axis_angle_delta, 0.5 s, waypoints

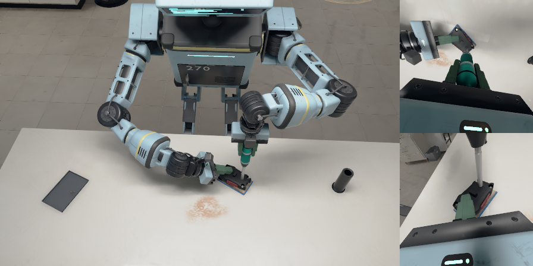R 468 81 49, -23 86 -46, 97 26 0, 0. L 492 130 204, 2 1 -100, 0 100 1, 32. Base. Camera 1127 16 1073, -63 -4 -78, -6 100 0

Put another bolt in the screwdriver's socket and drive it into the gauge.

right position: 0.0 0.0 -0.7; rotation: -0.99 0.13 0.07 0.7
left position: 0.0 0.0 -0.7; rotation: -0.27 0.96 0.05 0.3; gripper: 0.0
base: 0.0 0.0 0.0
